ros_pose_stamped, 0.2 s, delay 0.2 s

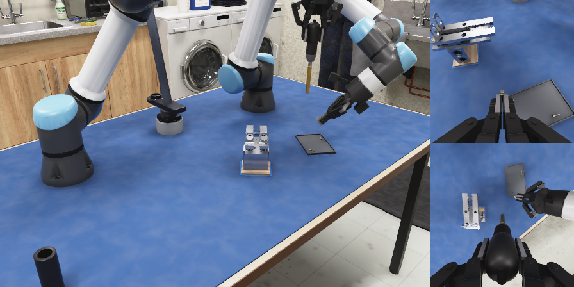R 489 156 398, -4 2 -100, 71 71 -1, 35. L 504 240 131, -55 -43 -72, -56 83 -8, 2. Camera 1119 -760 592, -68 59 -44, 66 75 -1
right_pose: {position: {x: 0.4886, y: 0.1557, z: 0.3984}, orientation: {x: -0.383, y: -0.923, z: -0.002, w: 0.020}}
right_gripper: {position: 0.0350}
left_pose: {position: {x: 0.5040, y: 0.2405, z: 0.1314}, orientation: {x: 0.258, y: -0.890, z: 0.143, w: 0.348}}
left_gripper: {position: 0.0017}

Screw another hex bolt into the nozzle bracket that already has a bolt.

right_pose: {position: {x: 0.4935, y: 0.1868, z: 0.4029}, orientation: {x: -0.383, y: -0.923, z: -0.003, w: 0.022}}
right_gripper: {position: 0.0000}
left_pose: {position: {x: 0.5116, y: 0.2322, z: 0.1566}, orientation: {x: 0.277, y: -0.817, z: 0.193, w: 0.468}}
left_gripper: {position: 0.0000}
